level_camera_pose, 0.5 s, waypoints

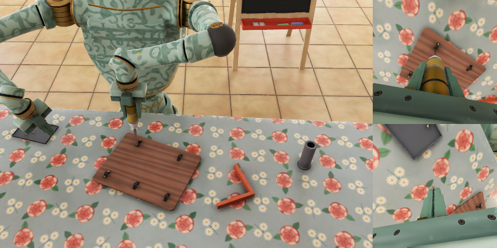R -489 912 876, 27 95 18, 60 -31 73, 2. L -192 840 887, 0 100 -1, 100 0 -8, 37. Base. Camera 1012, -1 71 71, 100 1 0
R378728469527595518560469573002 L452710472500600499600500492037 B500500500

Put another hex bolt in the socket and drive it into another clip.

R393725459535593516594465499000 L452710472500600499600500492027
